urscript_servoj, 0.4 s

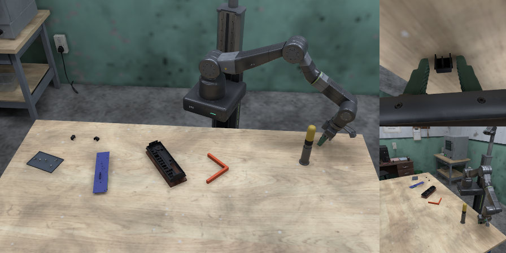R joints -93 73 46 2 81 7, 87 611 17, -3 -35 -94, 100 -9 0, 38. Torso joints 459. Base. Camera 1696 740 1344, -68 -37 -64, -46 89 -2
servoj([-1.6165, 1.2785, 0.8063, 0.0407, 1.4065, 0.1198])
rq_move(166)
set_torso([0.459])
set_base([0.000, 0.000, 0.0000])

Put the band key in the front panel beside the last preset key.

servoj([-1.6161, 1.2775, 0.8039, 0.0428, 1.4106, 0.1261])
rq_move(254)
